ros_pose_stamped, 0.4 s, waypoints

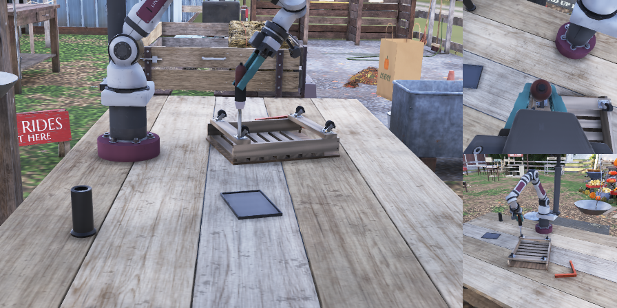R 301 -68 213, -56 -16 -82, -28 96 0, 29. Camera 271 -1607 475, 1 96 -28, 100 0 2
pose: {position: {x: 0.3013, y: -0.0682, z: 0.2133}, orientation: {x: 0.135, y: -0.943, z: 0.042, w: 0.300}}
gripper: {position: 0.0292}

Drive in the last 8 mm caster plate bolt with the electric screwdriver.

pose: {position: {x: 0.3015, y: -0.0666, z: 0.2121}, orientation: {x: 0.134, y: -0.943, z: 0.041, w: 0.300}}
gripper: {position: 0.0000}
